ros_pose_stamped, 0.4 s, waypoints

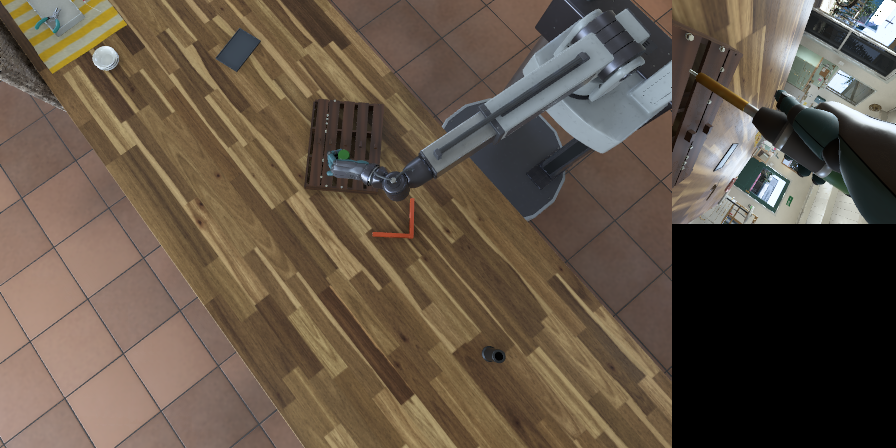R 720 -276 194, -32 -91 -26, 95 -30 -11, 0, tips 64 97 78, 21 44 88, 5 34 82, -11 34 77, -28 41 74. Base. Camera 1005 122 1434, -11 -17 -98, -79 61 -2
pose: {position: {x: 0.7197, y: -0.2762, z: 0.1944}, orientation: {x: 0.619, y: 0.497, z: -0.515, w: 0.322}}
gripper: {position: 0.0000}
thumb: {thumb_x: 0.0642, thumb_y: 0.0968, thumb_z: 0.0782}
index: {index_x: 0.0213, index_y: 0.0437, index_z: 0.0875}
middle: {middle_x: 0.0049, middle_y: 0.0345, middle_z: 0.0817}
ring: {ring_x: -0.0112, ring_y: 0.0340, ring_z: 0.0773}
little: {little_x: -0.0276, little_y: 0.0413, little_z: 0.0735}
base: {forward: 0.0000, left: 0.0000, turn_left: 0.000}

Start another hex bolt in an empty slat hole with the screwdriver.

pose: {position: {x: 0.7039, y: -0.2241, z: 0.1847}, orientation: {x: 0.622, y: 0.498, z: -0.512, w: 0.321}}
thumb: {thumb_x: 0.0649, thumb_y: 0.0955, thumb_z: 0.0794}
index: {index_x: 0.0213, index_y: 0.0414, index_z: 0.0817}
middle: {middle_x: 0.0050, middle_y: 0.0337, middle_z: 0.0739}
ring: {ring_x: -0.0114, ring_y: 0.0337, ring_z: 0.0719}
little: {little_x: -0.0274, little_y: 0.0405, little_z: 0.0716}
